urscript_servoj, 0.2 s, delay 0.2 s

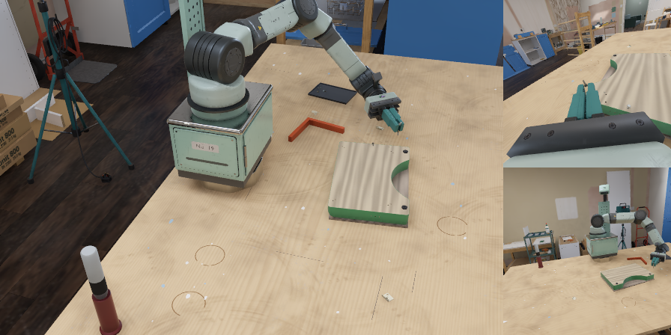R joints -76 85 -34 76 -37 68 -38, 442 233 856, 59 -78 -19, -80 -61 0, 6. Camera 557 -1236 1749, -30 76 -58, 94 34 -5
servoj([-1.3219, 1.4853, -0.5946, 1.3348, -0.6536, 1.1831, -0.6712])
rq_move(238)

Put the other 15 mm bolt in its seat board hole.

servoj([-1.3528, 1.4843, -0.5912, 1.4635, -0.6591, 1.1067, -0.5892])
rq_move(254)
